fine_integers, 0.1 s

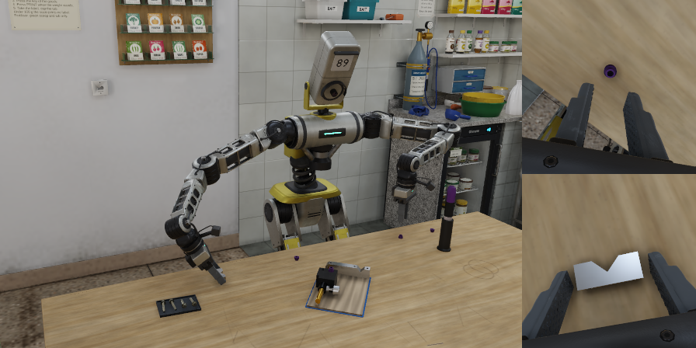R 348 -548 18, 9 56 -82, 99 -15 0, 72. L 334 180 83, 0 0 -100, 50 -87 0, 30. Base. Camera 1655 -1025 779, -86 41 -30, 42 91 1
34769,-54809,1815,-20289,-17448,-6355,7221,33403,18034,8323,30336,8159,-31,3007,0,0,0

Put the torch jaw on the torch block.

34701,-54881,1815,-20289,-17448,-6355,3221,33408,18013,8350,30336,8158,-28,3062,-1,-7,-5
